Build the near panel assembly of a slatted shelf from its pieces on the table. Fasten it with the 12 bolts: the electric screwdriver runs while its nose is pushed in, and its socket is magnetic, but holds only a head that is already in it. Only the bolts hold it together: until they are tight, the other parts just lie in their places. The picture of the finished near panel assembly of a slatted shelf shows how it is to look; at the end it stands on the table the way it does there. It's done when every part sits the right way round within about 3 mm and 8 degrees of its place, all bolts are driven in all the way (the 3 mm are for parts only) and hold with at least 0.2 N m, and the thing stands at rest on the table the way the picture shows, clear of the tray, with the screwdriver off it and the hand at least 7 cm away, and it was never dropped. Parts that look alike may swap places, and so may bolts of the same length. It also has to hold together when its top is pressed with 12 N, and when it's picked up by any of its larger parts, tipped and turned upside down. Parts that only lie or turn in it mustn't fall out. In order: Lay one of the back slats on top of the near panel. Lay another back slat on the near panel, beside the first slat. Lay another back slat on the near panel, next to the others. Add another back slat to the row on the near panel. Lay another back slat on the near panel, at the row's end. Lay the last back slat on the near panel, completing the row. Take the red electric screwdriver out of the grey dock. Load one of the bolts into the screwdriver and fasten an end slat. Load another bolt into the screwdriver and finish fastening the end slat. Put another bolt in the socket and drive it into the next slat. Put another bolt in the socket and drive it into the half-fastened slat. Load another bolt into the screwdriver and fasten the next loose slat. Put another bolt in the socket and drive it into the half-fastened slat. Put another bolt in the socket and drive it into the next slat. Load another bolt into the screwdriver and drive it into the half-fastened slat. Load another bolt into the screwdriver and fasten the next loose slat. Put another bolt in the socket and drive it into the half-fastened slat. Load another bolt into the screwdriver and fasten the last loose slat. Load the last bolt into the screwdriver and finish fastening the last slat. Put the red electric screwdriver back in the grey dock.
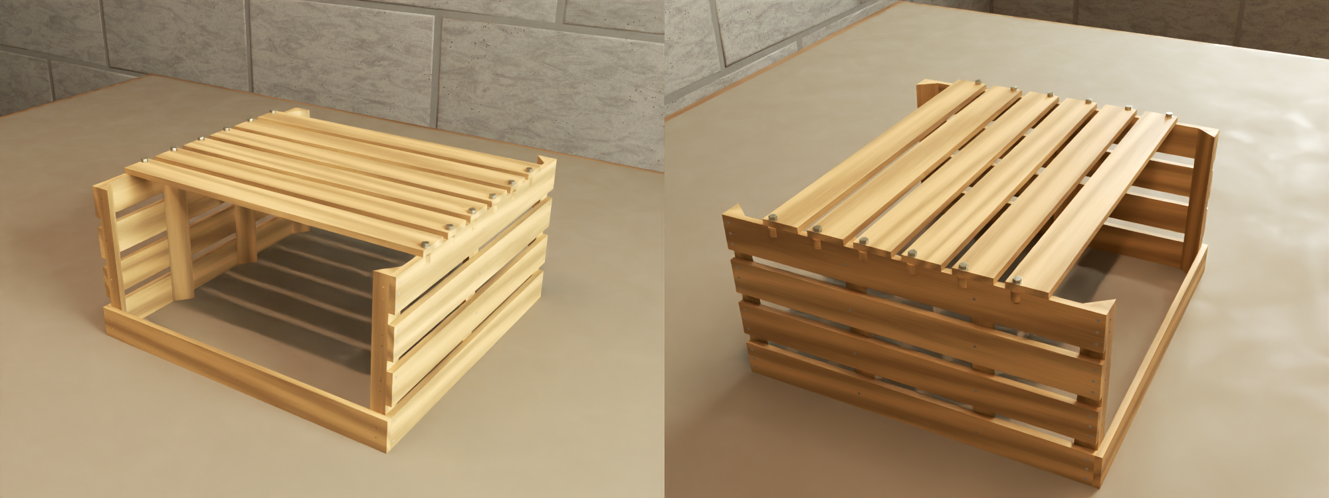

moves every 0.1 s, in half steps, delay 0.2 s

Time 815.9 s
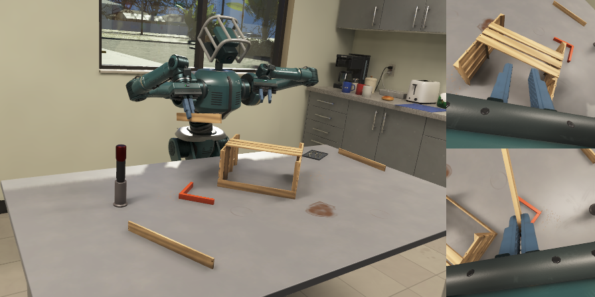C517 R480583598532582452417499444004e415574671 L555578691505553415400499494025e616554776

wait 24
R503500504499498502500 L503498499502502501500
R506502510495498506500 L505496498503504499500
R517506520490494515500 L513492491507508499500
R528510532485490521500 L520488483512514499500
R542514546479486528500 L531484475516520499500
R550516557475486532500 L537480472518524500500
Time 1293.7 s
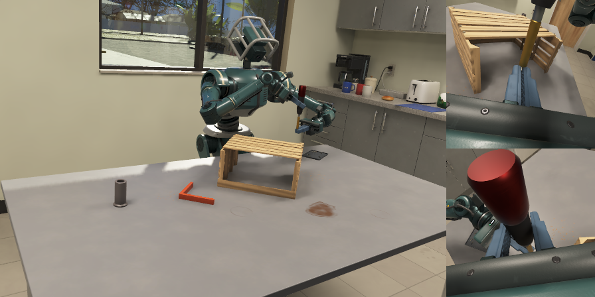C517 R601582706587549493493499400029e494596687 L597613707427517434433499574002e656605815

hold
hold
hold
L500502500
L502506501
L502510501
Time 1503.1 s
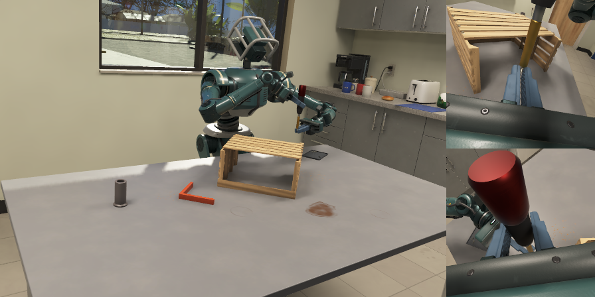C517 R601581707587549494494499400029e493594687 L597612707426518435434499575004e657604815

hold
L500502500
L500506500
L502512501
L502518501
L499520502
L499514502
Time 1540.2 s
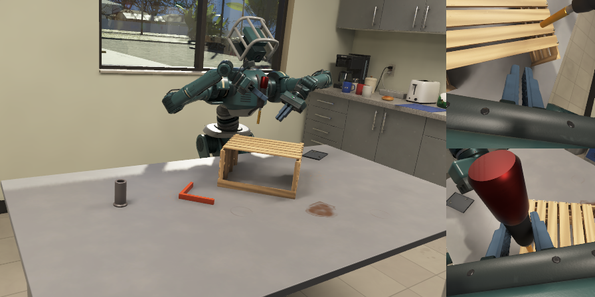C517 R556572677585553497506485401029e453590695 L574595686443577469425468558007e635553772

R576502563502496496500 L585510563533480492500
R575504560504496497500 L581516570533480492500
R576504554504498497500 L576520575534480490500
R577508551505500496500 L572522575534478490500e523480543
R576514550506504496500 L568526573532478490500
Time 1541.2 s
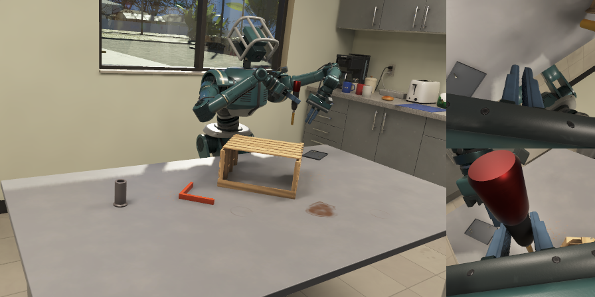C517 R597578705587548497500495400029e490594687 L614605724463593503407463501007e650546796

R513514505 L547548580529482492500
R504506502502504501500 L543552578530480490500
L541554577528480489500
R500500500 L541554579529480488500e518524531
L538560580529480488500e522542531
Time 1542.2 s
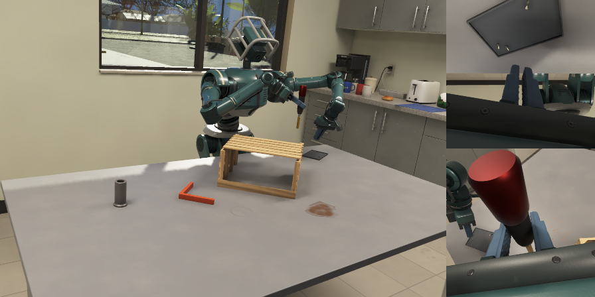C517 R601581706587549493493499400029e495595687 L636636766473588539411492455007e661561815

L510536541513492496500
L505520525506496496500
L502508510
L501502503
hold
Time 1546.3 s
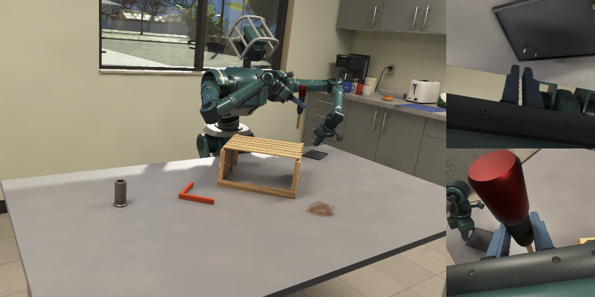C517 R601581706587549493493499400029e495595687 L638645776472583548415501447007e662568817

L497524505
L498518504501498503500
L499512502
L500508500500500500500
L499506497
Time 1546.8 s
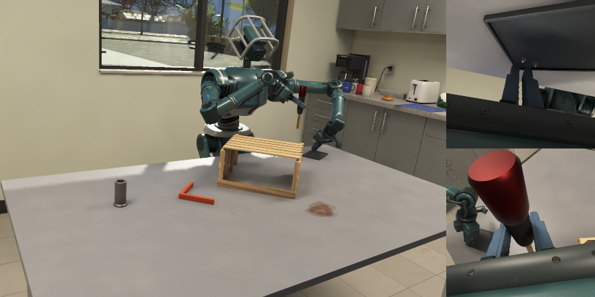C517 R601581706587549493493499400029e495595687 L637651778466579552417501444007e662571814

L498504499
L500502500
hold
hold
L500500500500500500493
hold
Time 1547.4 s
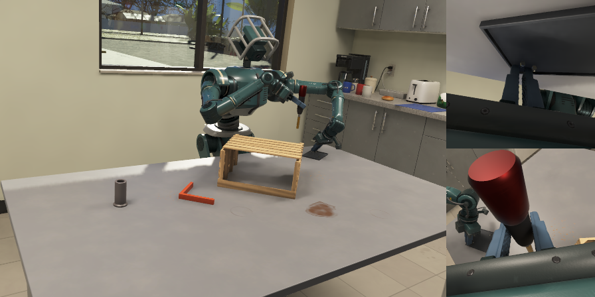C517 R601581706587549493493499400029e495595687 L637653777467579552417502444007e662572813

hold
hold
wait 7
L500496500
L500492500
L502488496
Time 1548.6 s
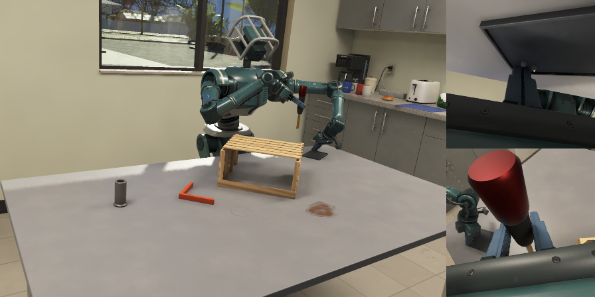C517 R601581706587549493493499400029e495595687 L637653777467579552417502444002e662572813

L505486489
L512492481
L514498476
L513506480
L508510488
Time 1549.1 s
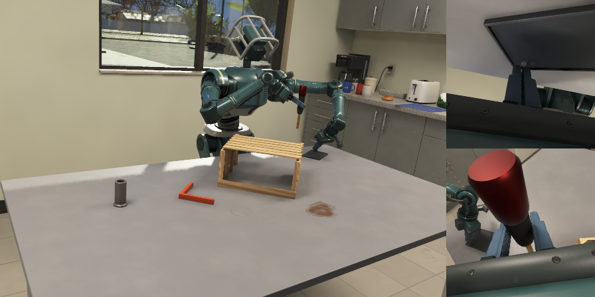C517 R601581706587549493493499400029e495595687 L638650775466579552417502444002e661571811

L504510497
L500508500
hold
L499502502
hold
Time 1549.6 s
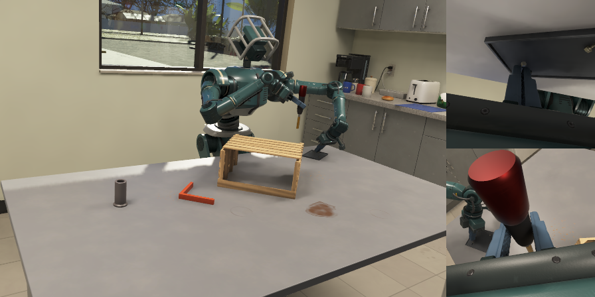C517 R601581706587549493493499400029e495595687 L640652772467579552417502444002e661572809

hold
L500500500
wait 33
L500500500500500500514
L500500500500500500506
hold
hold
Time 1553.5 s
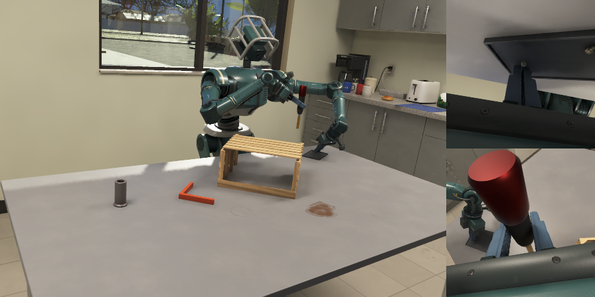C517 R601581706587549493493499400029e495595687 L640652773467579552417502444007e661572809

hold
hold
L500498500
L500496500
L500492500498500499500
L500486500493500496500
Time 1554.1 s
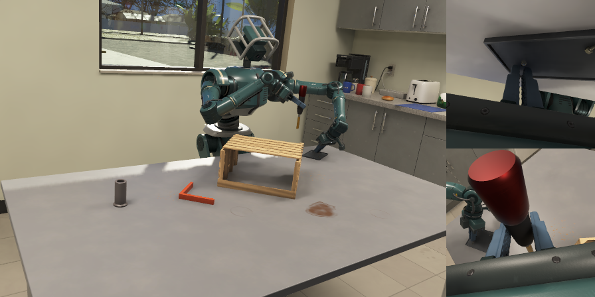C517 R601581706587549493493499400029e495595687 L640652772467579552417502444005e661572809

L502480501487500491503
L503478499475500483500
L503480499464500475500
L502482501453500469500
L500482500449500467500
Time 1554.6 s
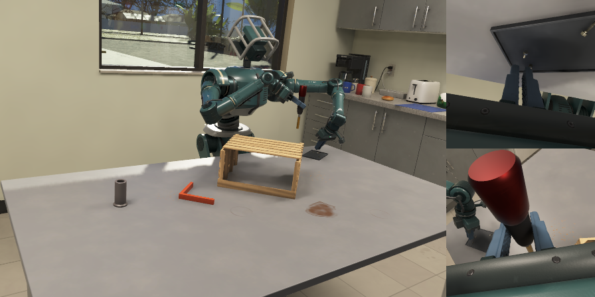C517 R601581706587549493493499400029e495595687 L640647772477590536417502444007e662567820

L499486497454500472500e496510588
L500492496466500478500
L501498498480500487500
L501498498490500493500
hold
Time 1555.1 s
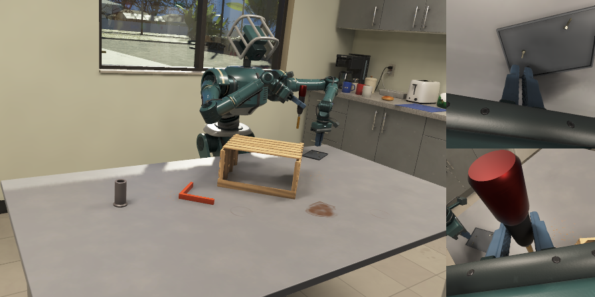C517 R601582706587549493493499400029e494595687 L640644772499600502417501444007e661568840

hold
hold
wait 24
L500502500
L500508500
L500516500
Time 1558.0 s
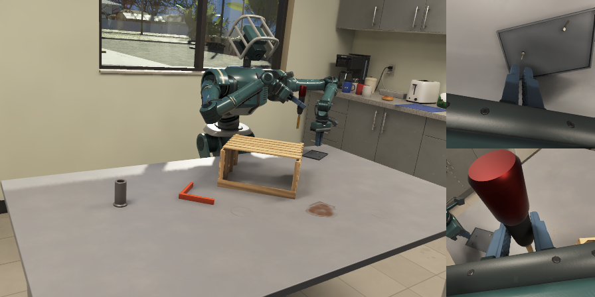C517 R601581706587549493493499400029e494595687 L640644772501600500418501443007e661568840

L499526497500498500500
L499534497
L501534498500498500500
L503528499
L503518499
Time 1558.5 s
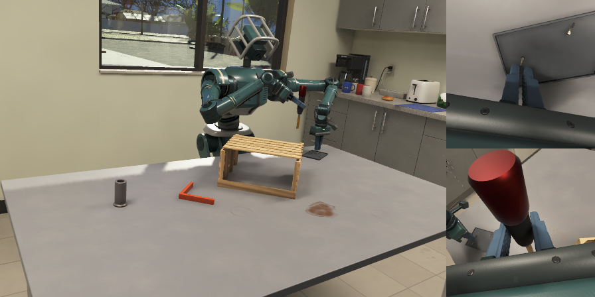C517 R601581706587549493493499400029e494595687 L640651772500600501418501442007e662570838

L500510500
L500504500
L500504500
L497504501
hold
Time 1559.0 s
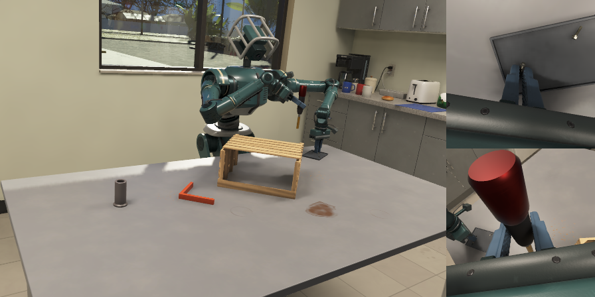C517 R601581706587549493493499400029e494595687 L640654771500600501418501442007e662571837

L497502501
L497502501499500502494
hold
L499502502500500500500
hold
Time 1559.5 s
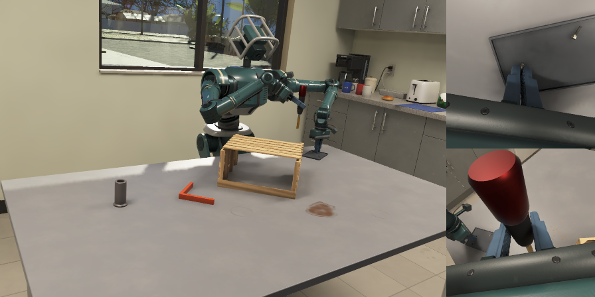C517 R601581706587549493493499400029e494595687 L640654771500600500418500442002e662571837

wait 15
L500500500
L500498500
L501490498
L501478494498502499500
L501460480494506499500
L500446464489510499500
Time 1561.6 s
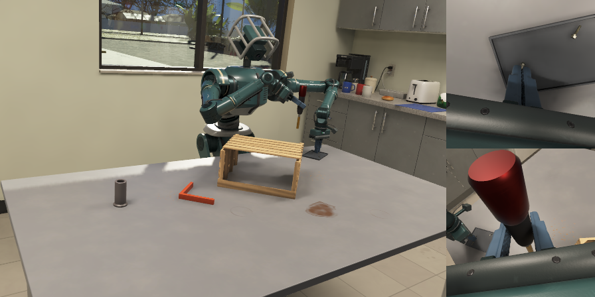C517 R601581706587549493493499400029e494595687 L640653771500600500418500442002e662571837

L503440450486514497500e498476490
L504440439481518497500
L502442429479522498500
L500446421474526498500
L493452413469530500500
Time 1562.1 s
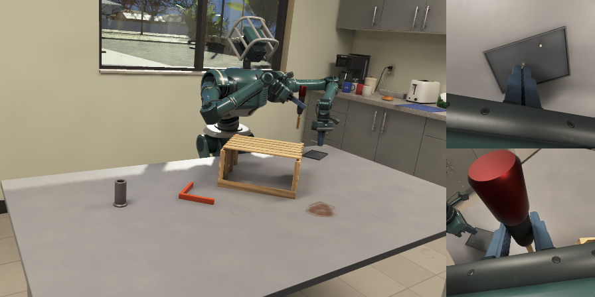C517 R601581706587549493492499400029e495596687 L641638759502599487412495453002e662566835

L484458409465532502500
L472466405459536506500
L461472404455538509500e503508477
L451482415453538509500
L445490427450538510500
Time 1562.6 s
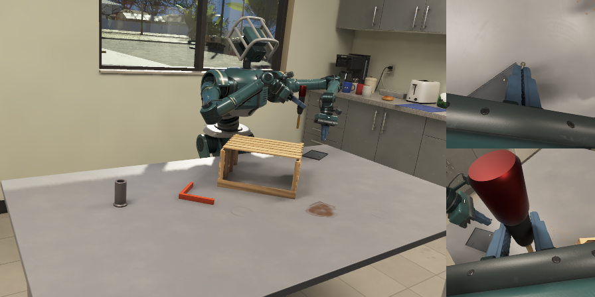C517 R601581706587549493493499400029e495595687 L637627735491590458402483485002e662566828

L439494440449538512500
L433492446449538512500
L431490456449538512500
L430488465449538512500
L434488475450538510500
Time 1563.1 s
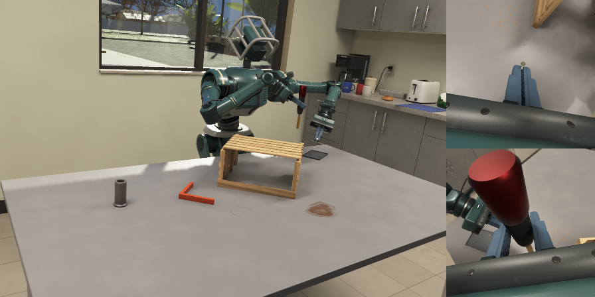C517 R601581706587549493493499400029e495595687 L621624717463562431407477530002e663576824

L435486483451538509500
L440482485456536507500
L446478488462532505500
L453478487471524503500
L459478484481514502500
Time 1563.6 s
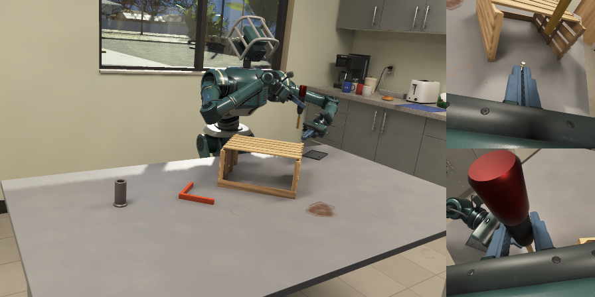C517 R601581706587549493493499400029e495595687 L604620711434528430425491566002e658601821

L471482485491508500500
L485488490496504500500
L494492495
hold
L500498500
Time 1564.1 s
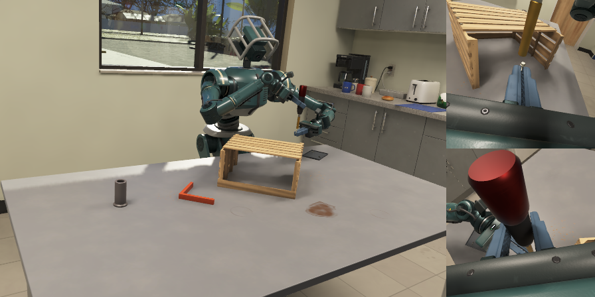C517 R601581706587549493493499400029e495595687 L596616707427518434433499574002e656605816

hold
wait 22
L500498500
L501494498
L501490498
L502488496
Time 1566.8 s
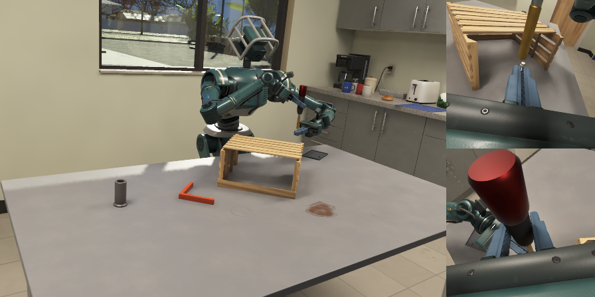C517 R601581706587549493493499400029e495595687 L596615707427518434433499574002e656604815

L503490499
L504494500
L504496502
L504496502
L504496502
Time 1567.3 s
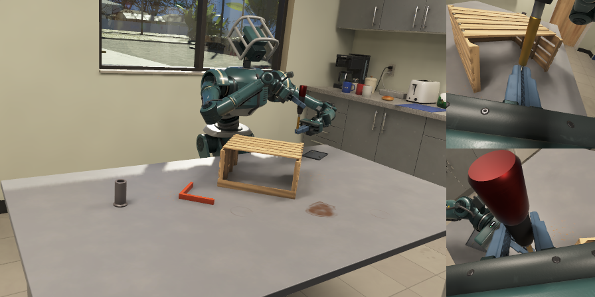C517 R601581706587549493493499400029e495595687 L597613707427518434433499574002e657603815

hold
L503496499
L501496498
hold
hold
